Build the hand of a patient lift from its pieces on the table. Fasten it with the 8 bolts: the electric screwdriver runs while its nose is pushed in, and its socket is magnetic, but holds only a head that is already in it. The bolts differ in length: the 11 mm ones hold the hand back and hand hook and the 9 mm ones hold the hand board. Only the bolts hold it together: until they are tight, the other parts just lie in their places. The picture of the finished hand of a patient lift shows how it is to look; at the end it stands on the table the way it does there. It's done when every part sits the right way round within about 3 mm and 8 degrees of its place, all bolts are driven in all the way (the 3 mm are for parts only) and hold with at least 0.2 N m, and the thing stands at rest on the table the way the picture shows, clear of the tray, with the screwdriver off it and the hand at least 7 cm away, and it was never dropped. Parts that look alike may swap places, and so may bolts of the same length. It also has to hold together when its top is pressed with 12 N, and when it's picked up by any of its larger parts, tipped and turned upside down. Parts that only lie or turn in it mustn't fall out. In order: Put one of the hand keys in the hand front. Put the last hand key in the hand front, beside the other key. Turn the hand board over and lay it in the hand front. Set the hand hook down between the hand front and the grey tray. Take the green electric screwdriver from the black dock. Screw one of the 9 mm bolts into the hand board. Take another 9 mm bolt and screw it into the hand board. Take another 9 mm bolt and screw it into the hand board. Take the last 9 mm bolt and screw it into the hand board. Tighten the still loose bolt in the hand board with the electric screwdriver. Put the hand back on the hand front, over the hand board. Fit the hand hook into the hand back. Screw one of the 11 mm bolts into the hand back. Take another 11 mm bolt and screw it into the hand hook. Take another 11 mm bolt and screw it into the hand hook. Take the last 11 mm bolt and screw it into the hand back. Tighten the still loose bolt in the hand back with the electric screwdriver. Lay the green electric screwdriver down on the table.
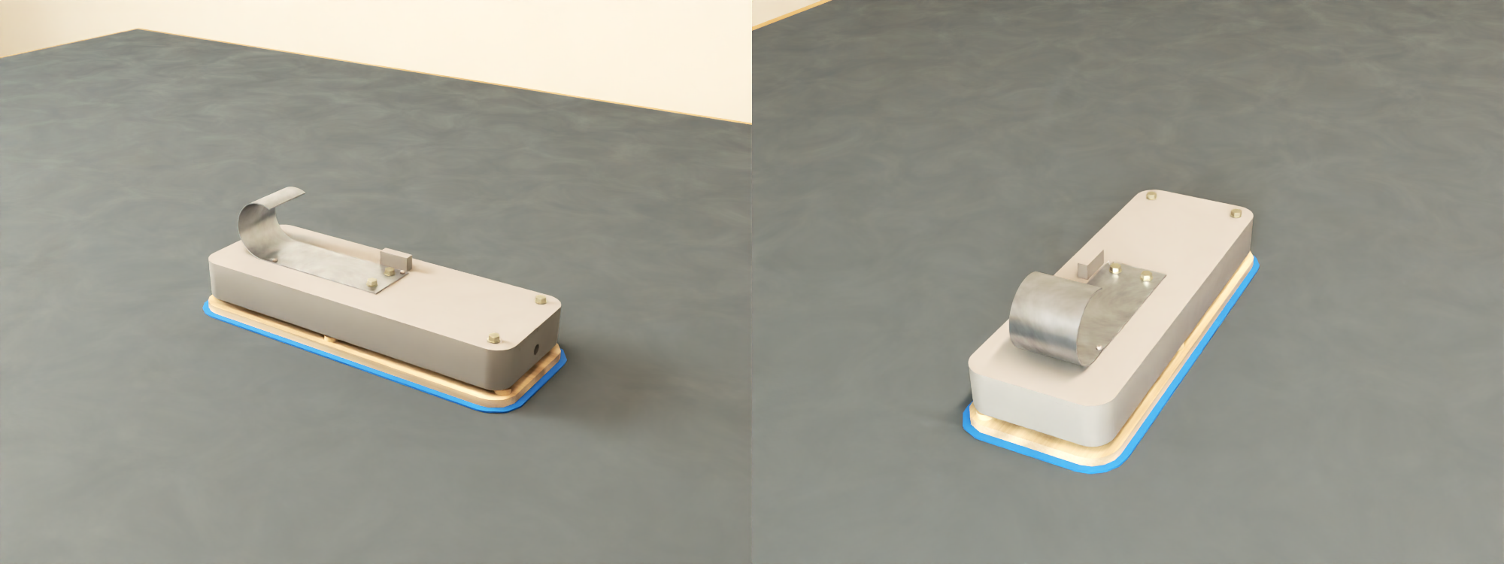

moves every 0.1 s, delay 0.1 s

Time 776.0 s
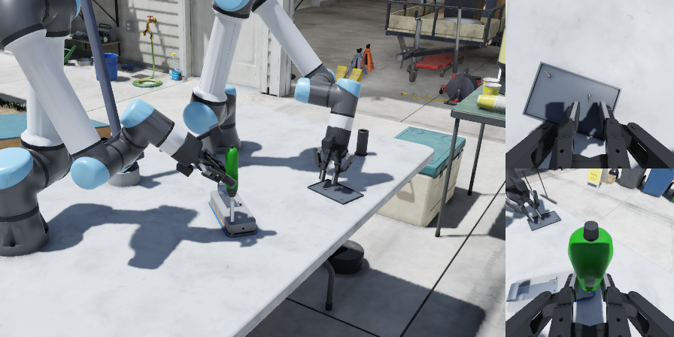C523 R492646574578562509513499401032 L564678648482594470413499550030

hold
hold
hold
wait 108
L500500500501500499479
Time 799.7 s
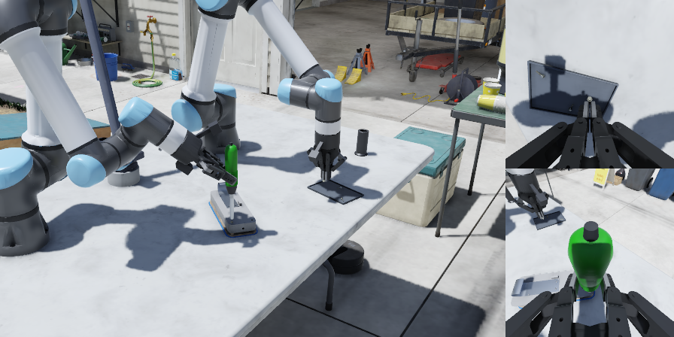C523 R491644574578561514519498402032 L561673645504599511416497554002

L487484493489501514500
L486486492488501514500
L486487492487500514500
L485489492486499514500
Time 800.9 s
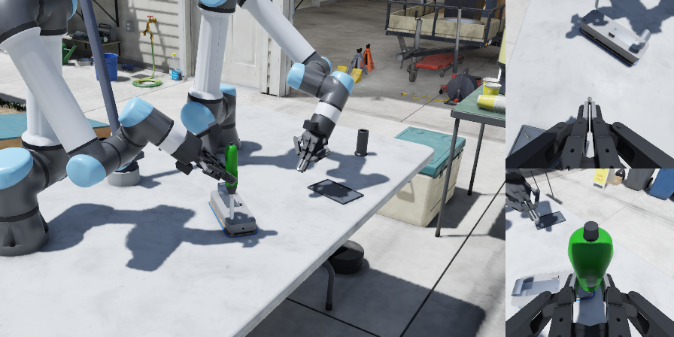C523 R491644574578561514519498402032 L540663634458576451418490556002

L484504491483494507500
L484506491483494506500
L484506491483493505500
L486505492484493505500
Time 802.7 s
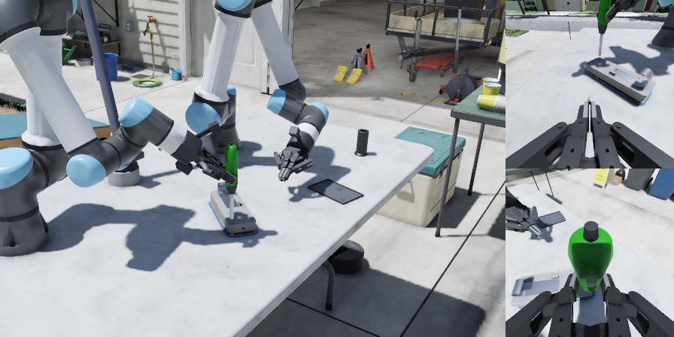C523 R491644574578561514519498402032 L528667626460540417410500543002

R501488503500502500500
R505484507500505500500
R509483512500507500500
R513484519500511500500
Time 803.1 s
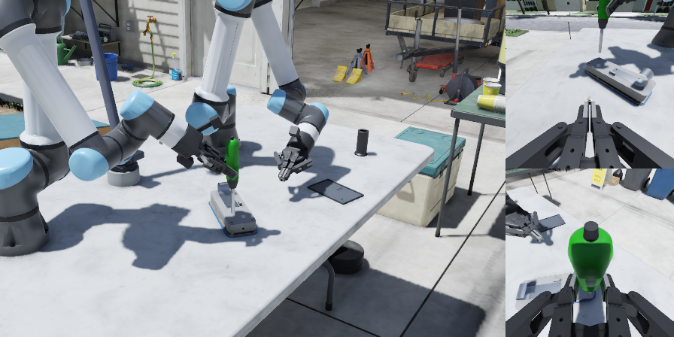C523 R492640575578561511515499401032 L528667626460540417410500543002

R517486524500515500500
R520489528500517500500
R522491531500518499500
R523492533499518499500
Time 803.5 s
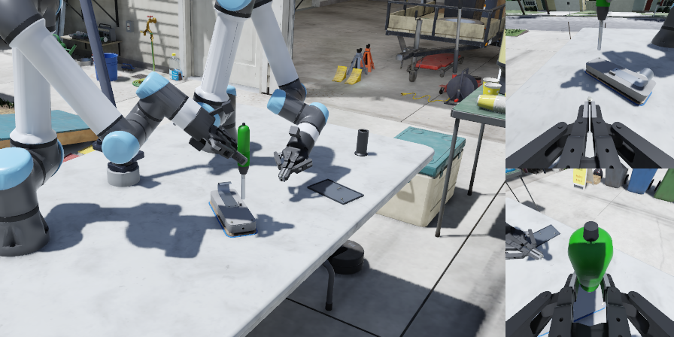C523 R500634585579562496495499400032 L528667626460540417410500543002

R522493533499518499500
R522493533500519499500
R521493532500518499500
R521493532500518500500
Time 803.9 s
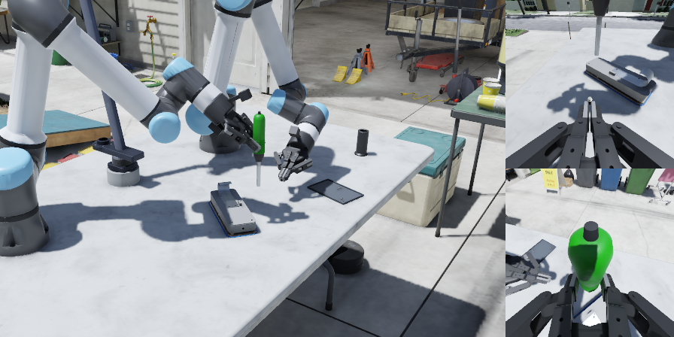C523 R510631599575561473467499406032 L528667626460540417410500543002

R521493533500518500500
R521495532500517499500
R520498530500514499500
R517502526500511500500
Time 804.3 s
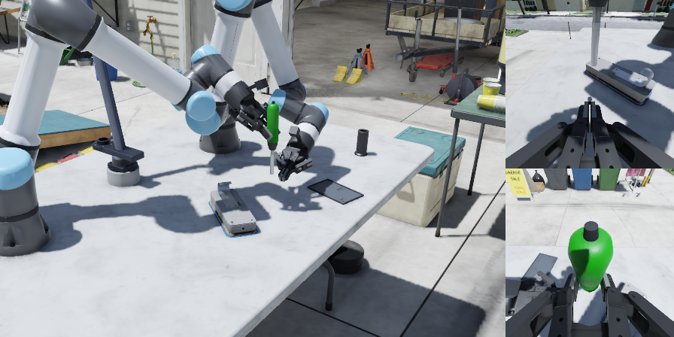C523 R519628614565561454443500418032 L528667626460540417410500543002

R513505520500507500500
R509506514500503500500
R505505508500501499500
R502502504
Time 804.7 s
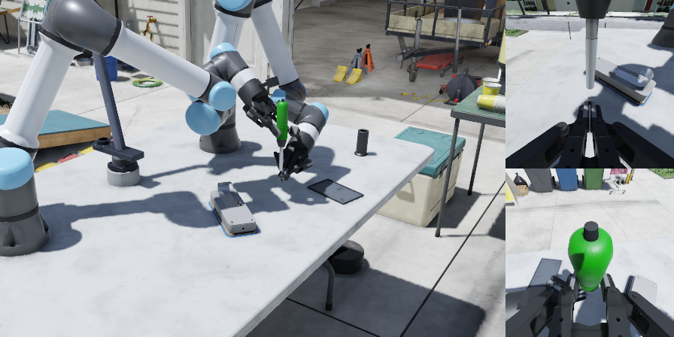C523 R525630623559561447433499426032 L528667626460540417410500543002

R501501501500500500500
hold
hold
hold
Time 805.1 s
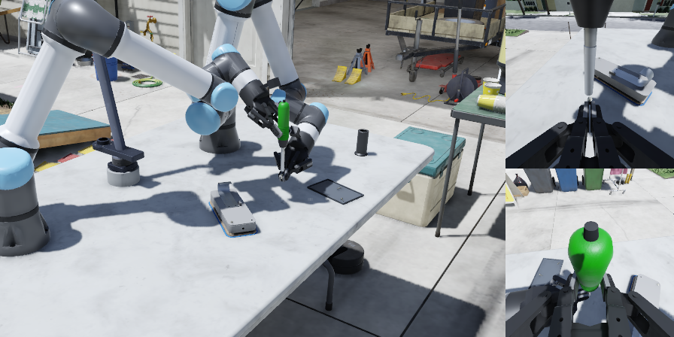C523 R526631624559561447433500426032 L528667626460540417410500543002

hold
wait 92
R500501501
R499502501
R499502500
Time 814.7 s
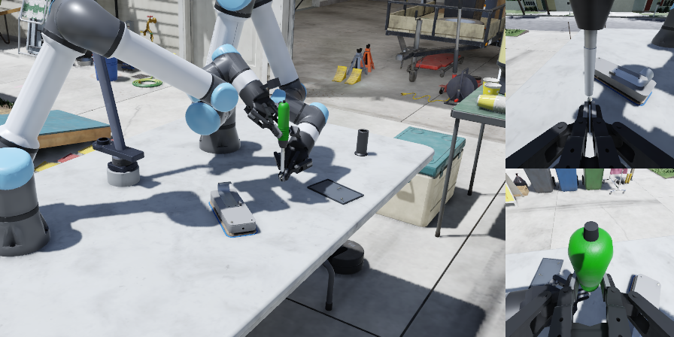C523 R526631624559561447433500426032 L528667626460540417410500543002

R500502500
R500503500
R500503501
R499502501
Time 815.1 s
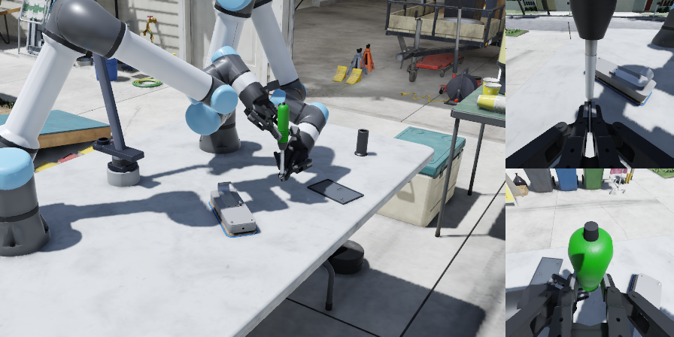C523 R525633624559561447433500426032 L528667626460540417410500543002

R499501500
R500501500
hold
hold
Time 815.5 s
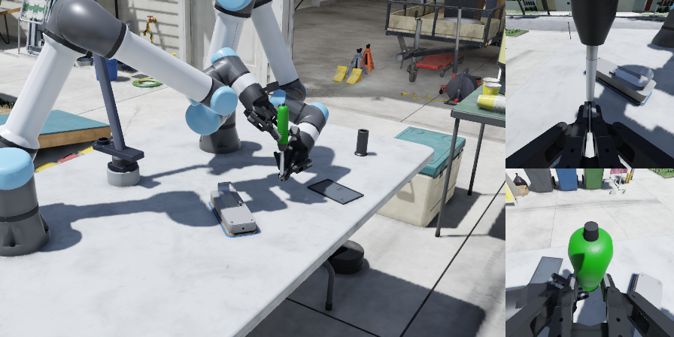C523 R525634624559561447433500426032 L528667626460540417410500543002

R500500500
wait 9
R500500500500499500500
R500500500500497500500
R499500500500493500500
R499500500500490500500
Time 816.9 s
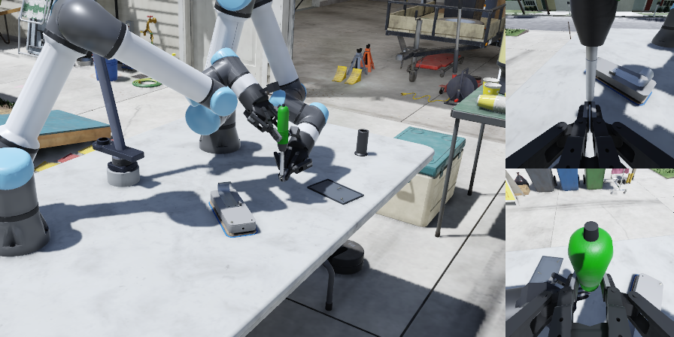C523 R525634624560561448435500424032 L528667626461540417410500543002

R499500499500487500500
R500500499500484500500
R500500499500483500500
R500500499500483500500 L500499500499500501500
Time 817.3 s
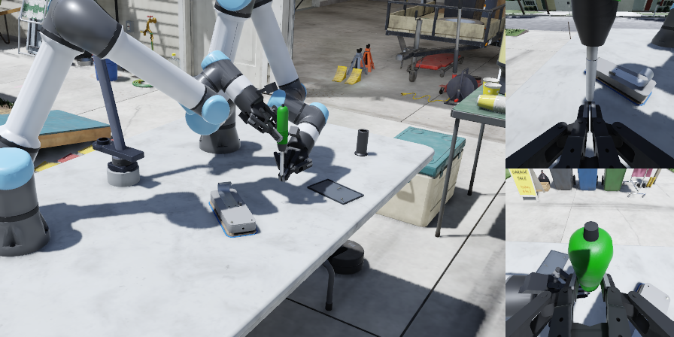C523 R525634624569560461451500413032 L528667626460540418410500543002

R500500499500482500500
R500500499500482501500 L500500500
R500499499500482501500
R499500499500482500500
